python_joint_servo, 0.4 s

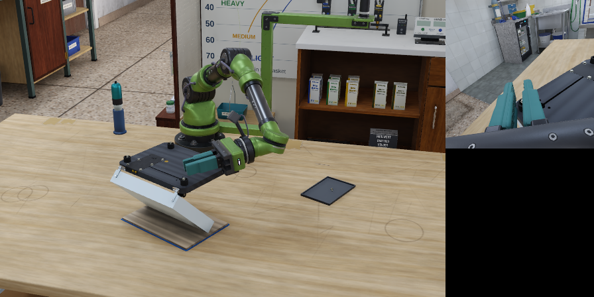R joints -41 55 -9 65 -106 102 -93, 563 151 214, 55 -82 -16, -83 -55 0, 14. Camera 1824 575 840, -88 -24 -40, -26 97 -1
arm.servo_j([-0.720, 0.954, -0.149, 1.127, -1.857, 1.780, -1.629])
arm.gripper.move(0.014)

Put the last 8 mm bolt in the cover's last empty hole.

arm.servo_j([-0.726, 0.949, -0.151, 1.129, -1.855, 1.786, -1.635])
